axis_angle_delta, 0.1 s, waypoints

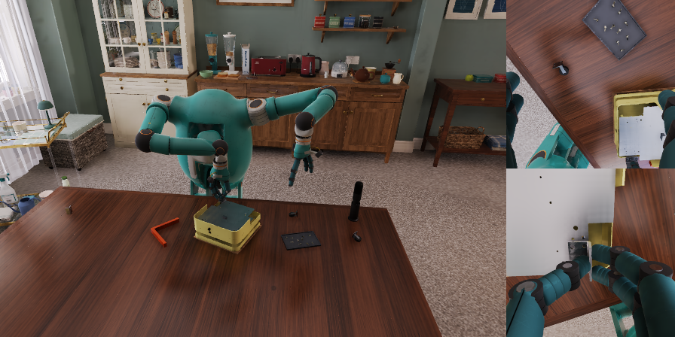R 300 95 127, -1 -3 -100, -34 -94 3, 0, tips 0 -7 145, 12 7 146, -12 7 147. L 333 441 271, 0 0 -100, 87 -50 0, 126, tips 0 75 145, 12 -74 147, -12 -74 147. Base. Camera 1554 379 922, -88 -10 -46, -11 99 1

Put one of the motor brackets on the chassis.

right position: 0.0 -0.1 -0.6; rotation: 0.86 -0.43 -0.28 0.2; thumb: 0.0 0.8 -0.4; index: 0.0 -0.7 -0.3; middle: 0.0 -0.7 -0.3
left position: 0.0 0.0 0.0; rotation: 0.13 -0.13 -0.98 0.7
base: 0.0 0.0 0.0
